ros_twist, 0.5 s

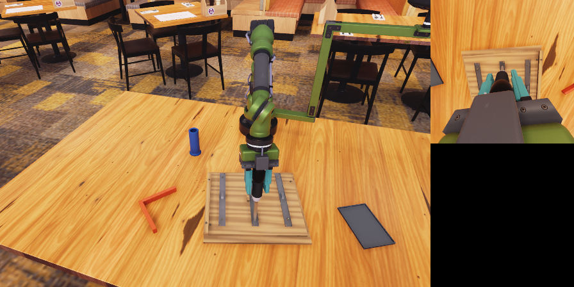R 517 92 159, 23 7 -97, 39 -92 2, 39. Camera 1059 164 720, -75 -26 -60, -31 95 -2

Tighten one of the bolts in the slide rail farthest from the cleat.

twist: {linear: {x: 0.000, y: 0.000, z: 0.004}, angular: {x: 0.00, y: 0.00, z: 0.00}}
gripper: {position: 0.029}
